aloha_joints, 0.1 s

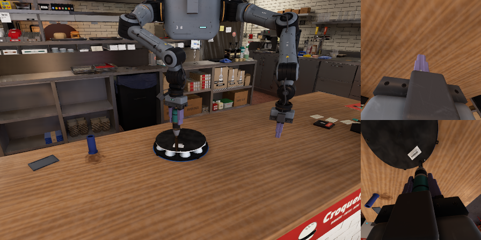R joints 76 13 -107 71 -66 -7 4, 508 -76 208, 0 0 -100, 57 82 0, 36. L joints 76 40 -122 63 -48 7 92, 520 399 148, 0 0 -100, -46 -89 0, 0. Torso joints 618. Base. Camera 1440 -32 597, -92 -2 -38, -3 100 0
[1.324, 0.703, -2.129, 1.101, -0.840, 0.127, 1.598, 0.00, 1.325, 0.225, -1.870, 1.237, -1.157, -0.115, 0.063, 0.38, 0.618, 0.000, 0.000, 0.000]

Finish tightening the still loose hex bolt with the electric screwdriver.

[1.324, 0.703, -2.130, 1.101, -0.840, 0.127, 1.598, 0.00, 1.323, 0.216, -1.872, 1.221, -1.158, -0.112, 0.058, 0.01, 0.618, 0.000, 0.000, 0.000]
